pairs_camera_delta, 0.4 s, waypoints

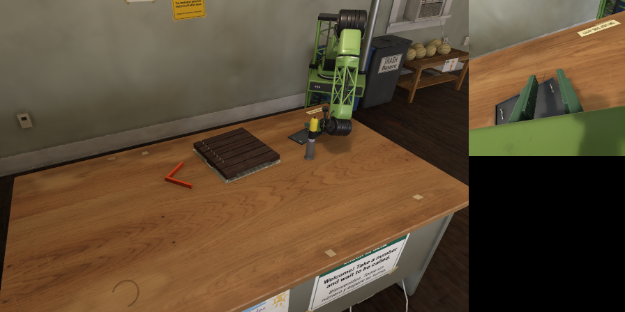R 394 -171 1732, -36 -15 92, 92 -22 32, 35. Base. Camera 876, -1 -83 -56

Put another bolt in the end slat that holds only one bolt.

position x=+4 y=+13 z=+6 | base forward=+0 left=+0 turn_left=+0.0
